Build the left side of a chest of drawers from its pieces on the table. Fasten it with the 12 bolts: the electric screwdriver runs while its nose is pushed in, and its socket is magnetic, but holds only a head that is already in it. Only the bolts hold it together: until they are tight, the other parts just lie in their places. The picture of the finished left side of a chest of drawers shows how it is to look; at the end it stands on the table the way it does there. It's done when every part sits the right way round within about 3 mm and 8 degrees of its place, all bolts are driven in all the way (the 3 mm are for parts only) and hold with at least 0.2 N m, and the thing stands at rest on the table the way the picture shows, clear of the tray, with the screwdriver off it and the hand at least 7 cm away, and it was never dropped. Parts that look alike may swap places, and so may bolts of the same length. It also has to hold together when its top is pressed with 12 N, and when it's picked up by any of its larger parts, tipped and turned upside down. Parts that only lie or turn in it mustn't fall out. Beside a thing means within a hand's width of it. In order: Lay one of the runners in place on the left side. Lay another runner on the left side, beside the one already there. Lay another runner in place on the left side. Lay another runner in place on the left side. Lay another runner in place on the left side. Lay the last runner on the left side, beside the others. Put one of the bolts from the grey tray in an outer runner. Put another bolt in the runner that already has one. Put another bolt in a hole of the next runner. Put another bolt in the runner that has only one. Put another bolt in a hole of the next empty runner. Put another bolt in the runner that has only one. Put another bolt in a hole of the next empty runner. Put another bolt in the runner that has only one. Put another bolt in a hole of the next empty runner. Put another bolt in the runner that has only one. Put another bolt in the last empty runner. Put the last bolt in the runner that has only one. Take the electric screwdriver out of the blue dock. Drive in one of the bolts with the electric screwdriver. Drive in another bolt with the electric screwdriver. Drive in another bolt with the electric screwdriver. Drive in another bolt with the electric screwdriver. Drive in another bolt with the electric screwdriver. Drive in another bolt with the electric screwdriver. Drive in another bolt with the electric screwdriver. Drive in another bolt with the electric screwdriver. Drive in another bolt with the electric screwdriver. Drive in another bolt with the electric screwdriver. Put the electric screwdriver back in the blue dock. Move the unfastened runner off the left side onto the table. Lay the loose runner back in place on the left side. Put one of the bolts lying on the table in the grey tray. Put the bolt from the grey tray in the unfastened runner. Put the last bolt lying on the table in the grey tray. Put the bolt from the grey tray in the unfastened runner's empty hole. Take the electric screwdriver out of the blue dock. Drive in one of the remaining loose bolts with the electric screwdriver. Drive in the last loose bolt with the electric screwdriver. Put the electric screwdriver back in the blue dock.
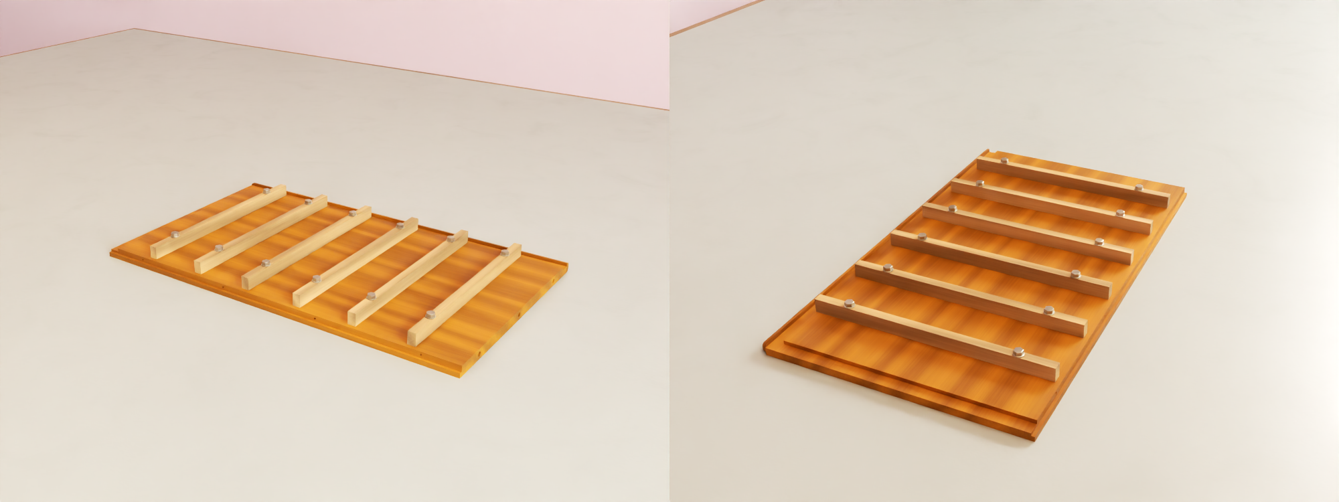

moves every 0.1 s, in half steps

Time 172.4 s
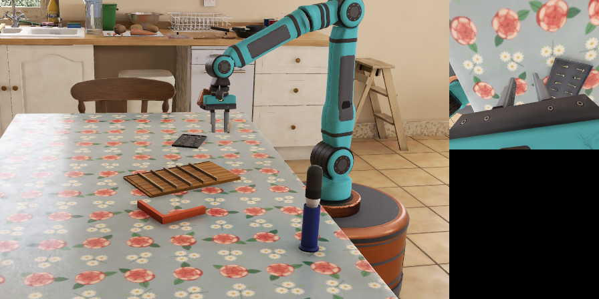C517 R501646766503599490403501476035

R521498649497518501500
R520500646496518500500
R521502644497518498505
R521502644498518499500
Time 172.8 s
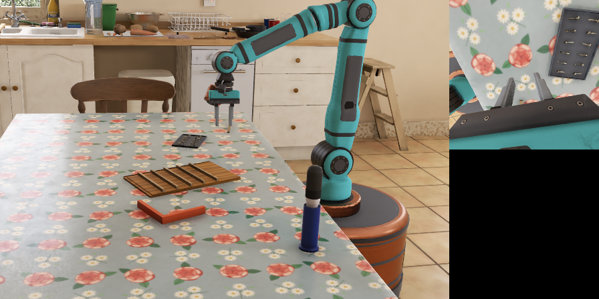C517 R505646792502599487401501488040

R521500644498518499500
R521500644497520501500
R521498644497520501504
R519498641497518501500
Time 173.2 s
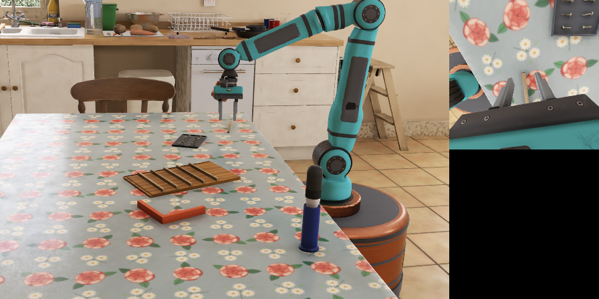C517 R508647814501599484400501498044

R517496632497516501500
R513496616498514499500
R511496593500512500500
R507498564500508500500
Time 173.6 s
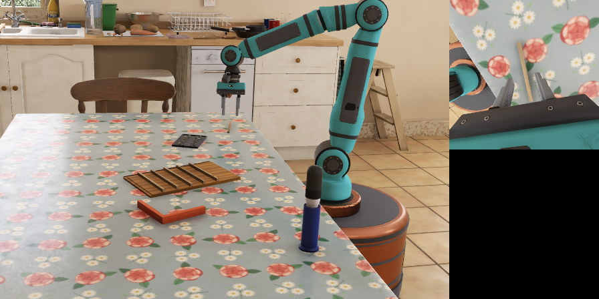C517 R511646832499598482400501506044

R503498535
hold
R501498506
hold
hold
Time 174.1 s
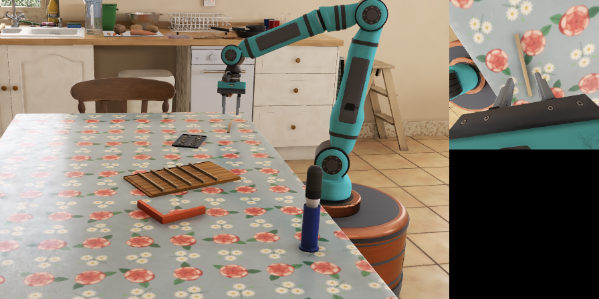C517 R511646835499598482400500507044

hold
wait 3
R503502499503500499486
R506510494510500499500
R512520489517500499475
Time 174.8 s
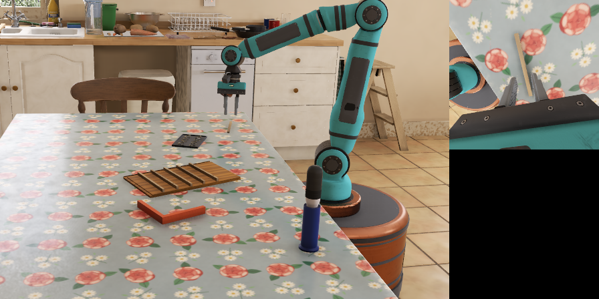C517 R511647835500599485400501507019

R515532481524500499500
R516538479526500500492
R512542482522500500500
R510540488514500500500
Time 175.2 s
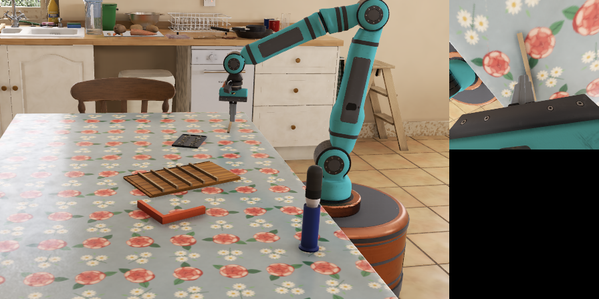C517 R513653832500600498400501507000

R506530494
R503518499
hold
hold
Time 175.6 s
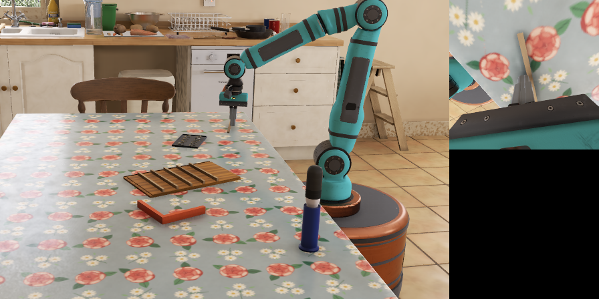C517 R513657831501600500400501507000

hold
R503498499
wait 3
R502502501
R502504501
R502506501
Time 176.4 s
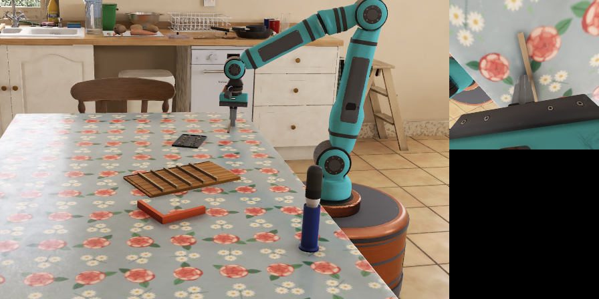C517 R514657831501600500400501507000

R502506501
R504504500
R506504502
R509504501
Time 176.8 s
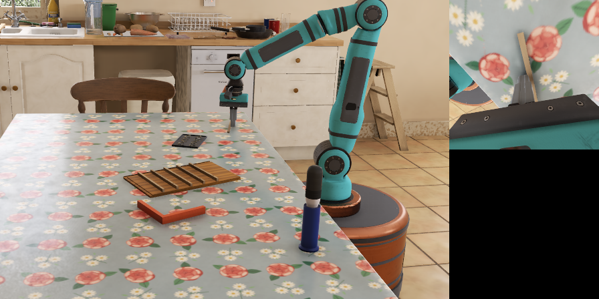C517 R514658831500600500400500507000

R511506502
R512506500
R511504502
R509498501
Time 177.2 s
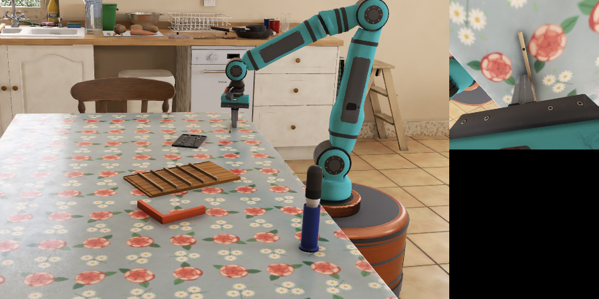C517 R515659831501600500400501507000

R509484501
R507472500
R502466501
R492470502
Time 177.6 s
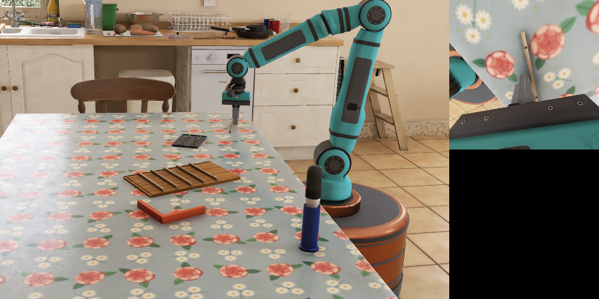C517 R516656831501600500400501507000

R483482501500500500522
R477496502
R480504501
R486504500
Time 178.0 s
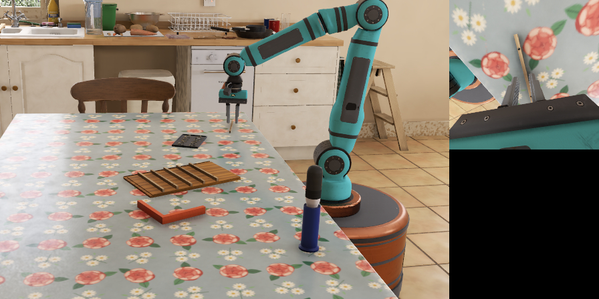C517 R513654832501600500400501507022

hold
hold
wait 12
R502502501
R502510501
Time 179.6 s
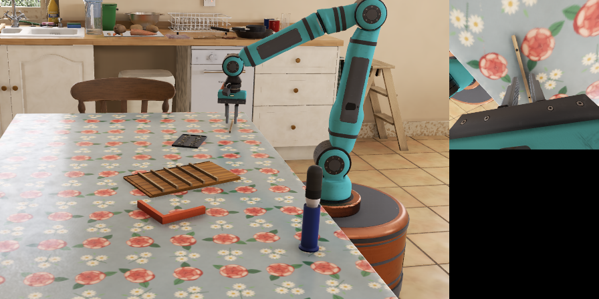C517 R512654831501600500400501507022

R502518501
R502522501
R502518501
hold
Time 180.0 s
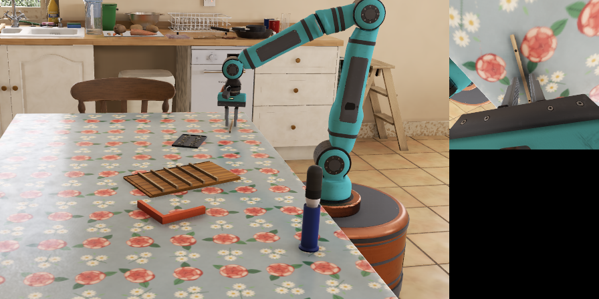C517 R512658832501600500400501507022

hold
R503500499
R503498499500500500484
hold
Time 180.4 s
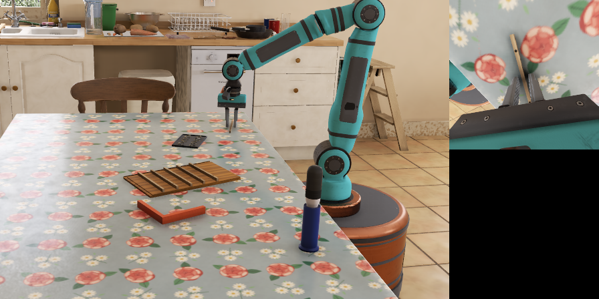C517 R512658831501600500400501507010

hold
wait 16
R502490501
R502472501
R502450489500498500500
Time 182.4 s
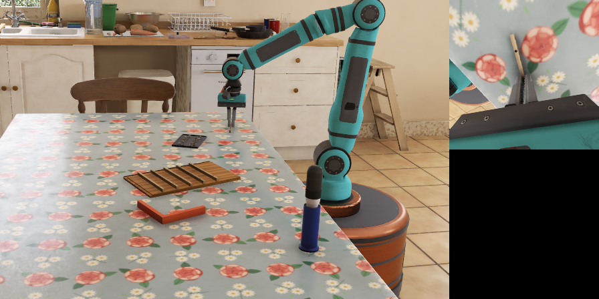C517 R512658831501600500400501507005

R502432468500496500500
R499432435500490500500
R496452400500486500500
R494476377500482500500
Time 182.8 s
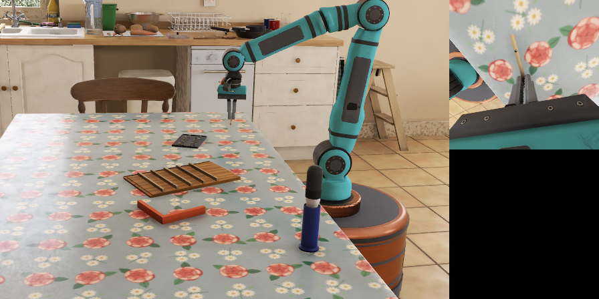C517 R512648824501600500400501503005

R491490366500480500500
R493496363498480499500
R494494358497480501500
R495492356497480501500
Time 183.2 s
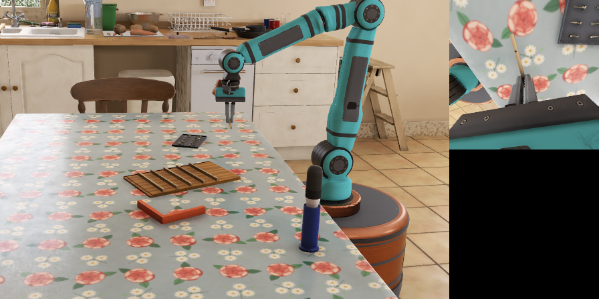C517 R510647803501600501400501493005

R493492355497480501500
R491494356498480499500
R489496355498480499500
R491496356498480499500
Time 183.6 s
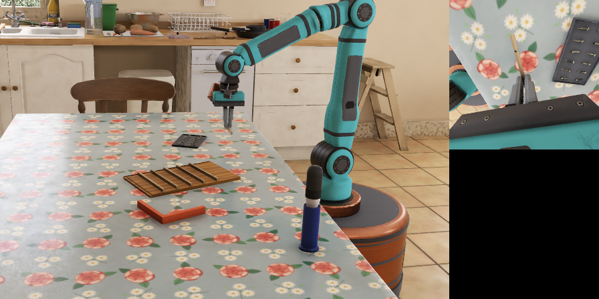C517 R508646780501600501402501482005

R493496355497480501500
R493494355497480501500
R493496355497480501500
R492496357498480499500
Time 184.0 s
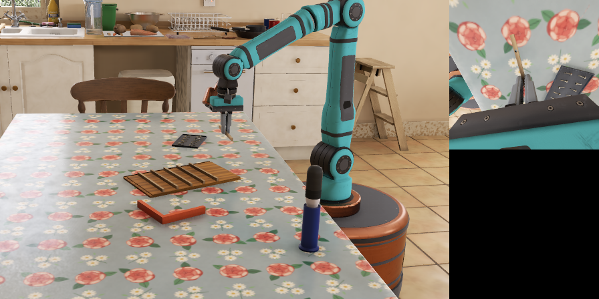C517 R506645758500600501404501471005

R492496357498480499500
R495496356498480499500
R496496355497480501500
R494496354497478501500
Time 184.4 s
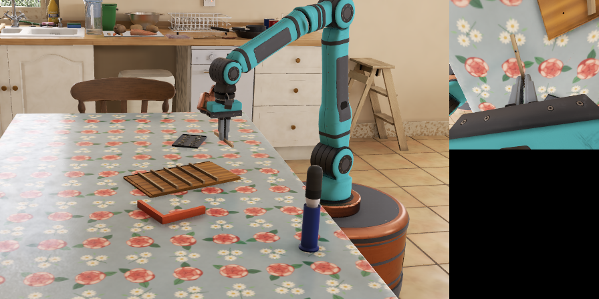C517 R504644735501600501408501461005

R492496354497480501500
R491496356498480499500
R491498359498480499500
R495506368498480499500
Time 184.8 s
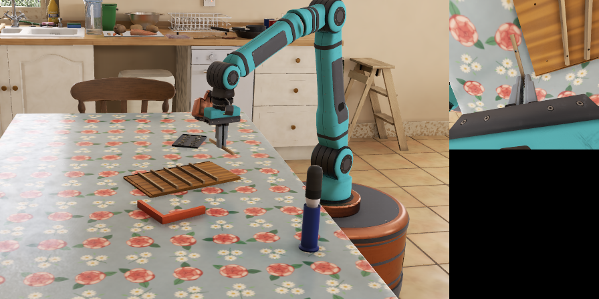C517 R502644713501600501413501451005

R495520385498484499500
R496536414497488501500
R498546448
R498544477
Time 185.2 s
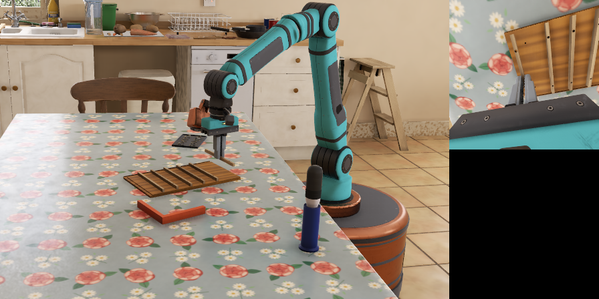C517 R501649697501600501417501444005

hold
R500512500500500500500
hold
hold
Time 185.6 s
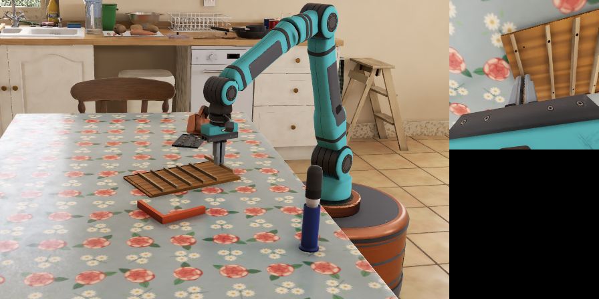C517 R501652696501600500417501444005

hold
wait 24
R497502498
R487508491
R483514489
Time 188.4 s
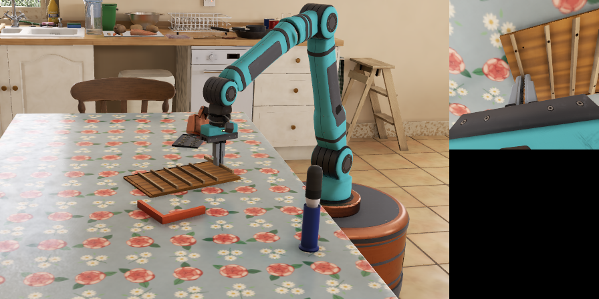C517 R501653696501600500417501444005

R485518490
R493514496
hold
hold
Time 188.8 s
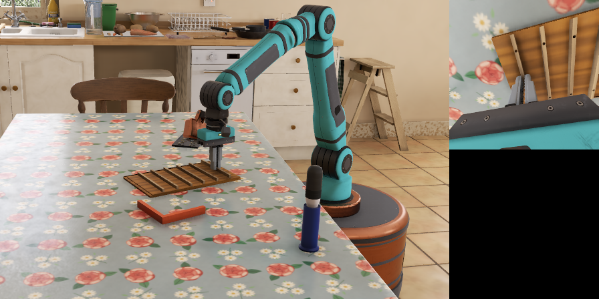C517 R499656694501600500417501444005

hold
hold
hold
hold
R500498500
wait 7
R499496502500500500515
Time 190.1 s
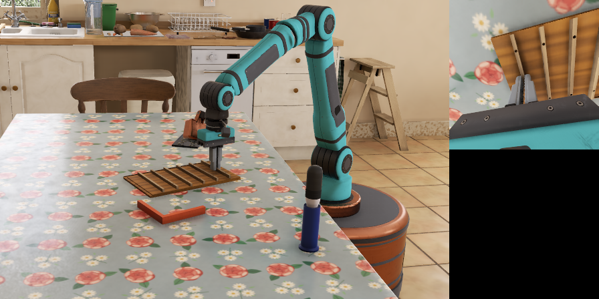C517 R499656694501600500417501444007

R499496502500500500510
hold
R502498501
hold
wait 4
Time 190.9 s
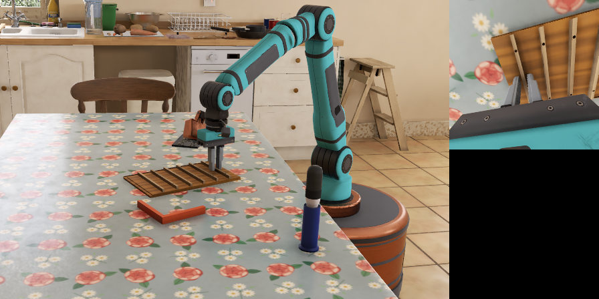C517 R499656694501600500417501444015

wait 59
R500482504
R497462508502498501500
R487448532506490506500
R473448564514482511503
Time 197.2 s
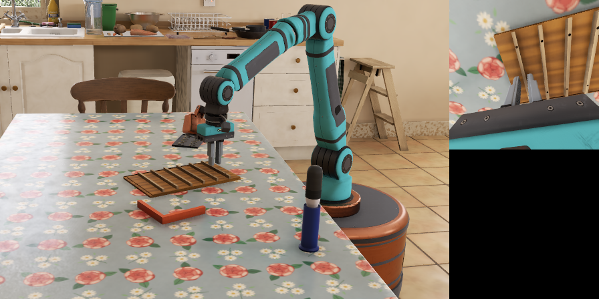C517 R498651696499600502419501442015

R458462599520472517500
R444478623524466522496
R437490638526462526500
R434494643527460529497
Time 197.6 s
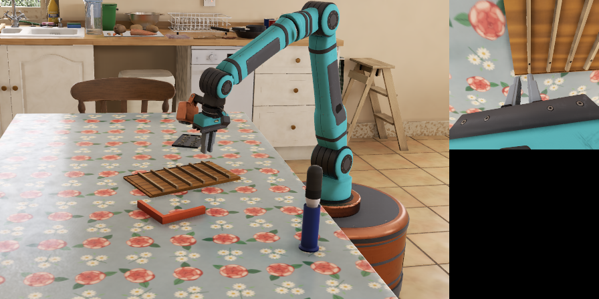C517 R490648715487598513430500428014

R433496645527458532500
R430496643526458533500
R429496640523458534500
R428494637521458535500
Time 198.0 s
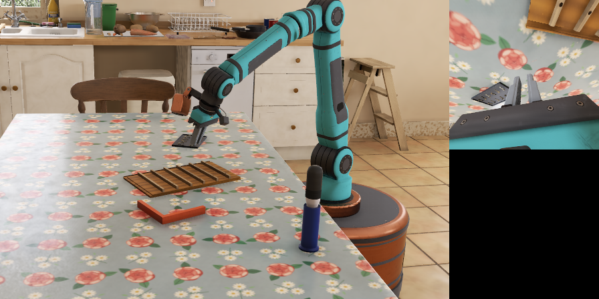C517 R479648737467592520448500415014

R431494634519458536503
R432494632516458539500
R438494626514460538496
R443494618511464535495
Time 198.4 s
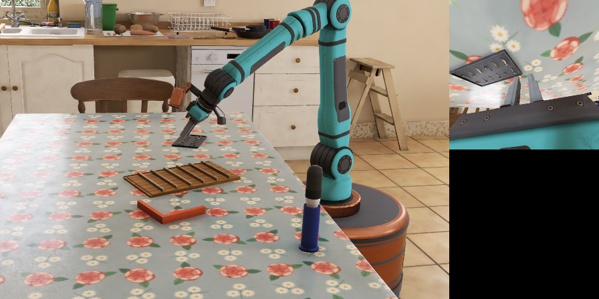C517 R470647755448583519466500406017

R453494598509470530500
R464496579505476525505
R476498551504484517500
hold
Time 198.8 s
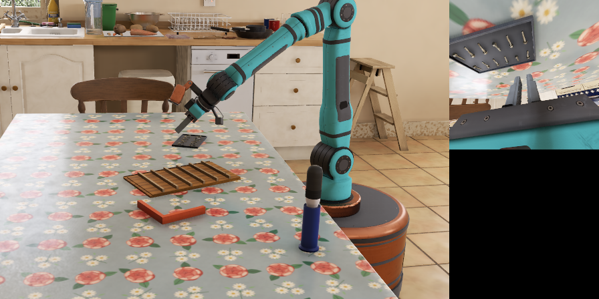C517 R463647770434574513481500402012

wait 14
R502496501
hold
hold
hold
hold
hold
hold
hold
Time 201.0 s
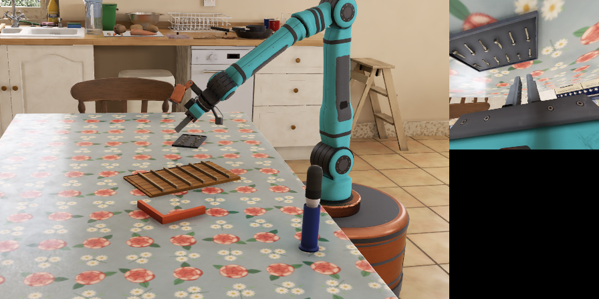C517 R462647770433573513481500402012

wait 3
R504502500
R510514499500502500500
R517528499
R521544497500504500500
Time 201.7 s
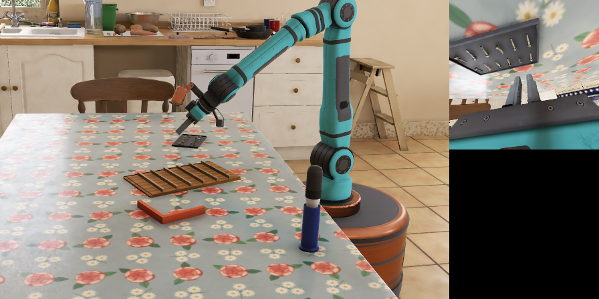C517 R463648770433573513481500402012

R521548497
R516544498500504500500
R509534501
R504520500
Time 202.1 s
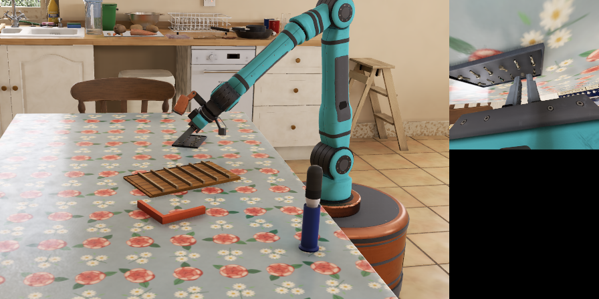C517 R466656770434573515479500402012

hold
hold
hold
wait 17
R502500501500500500497
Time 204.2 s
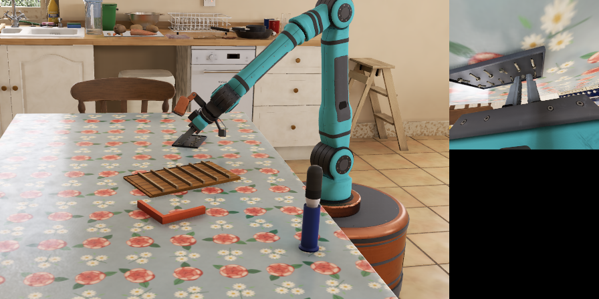C517 R466657770434573515478500402012

hold
R502500501500500500497
hold
hold
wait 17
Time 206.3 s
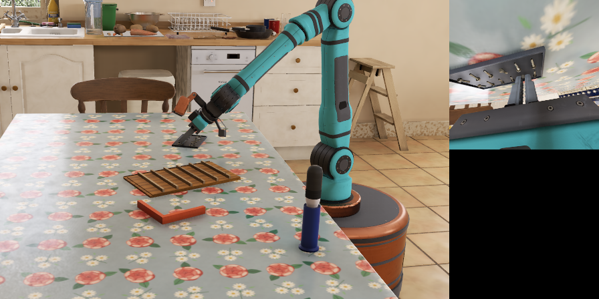C517 R466657770433573515478500402006

R502490501499500494500
R503472499499500487500
R498456484495504475500
R491446459492512464500
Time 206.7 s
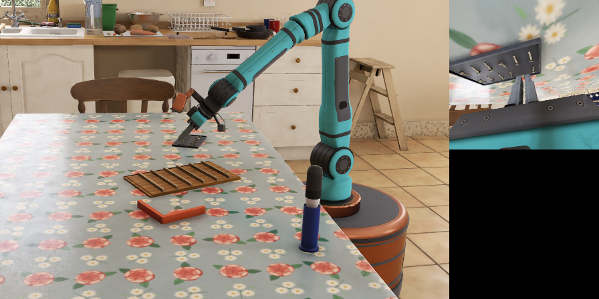C517 R466653769439578514477500403006

R482454424489518455500
R476470394486524448500
R470482376483528449500
R470490369481532448500
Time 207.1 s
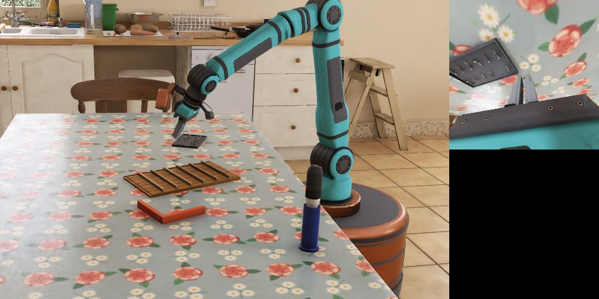C517 R461648753464592514465500406006

R469492368479534451500
R468494365476534452500
R467494362474534452500
R466494361473532454500
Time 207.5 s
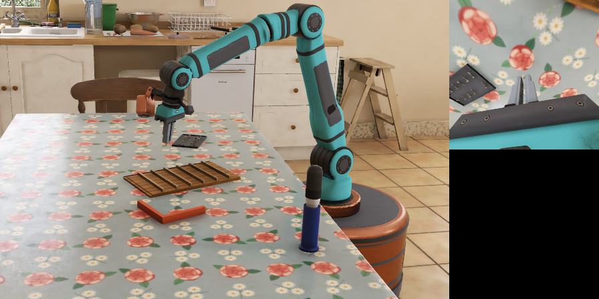C517 R456647732491599506448500414006

R464492360470532454500
R462488359469532456500
R461486358466534457500
R459486357465534458500
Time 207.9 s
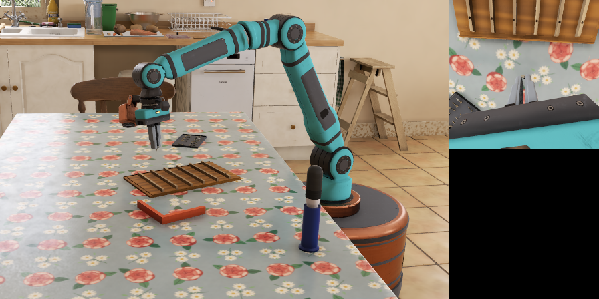C517 R449646710514598488434500425006

R458486359464534460500
R458484361462534463500
R463490369462532466500
R471500379465528473500
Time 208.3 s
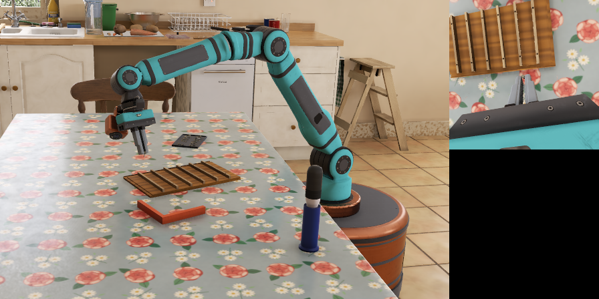C517 R442644689528590466422500437006

R484516404473522480500
R497530431
R503530462
R506520483497504498500
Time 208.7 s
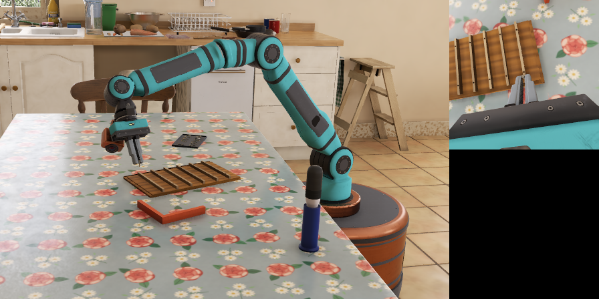C517 R441648678531584456418500443006

hold
hold
hold
hold
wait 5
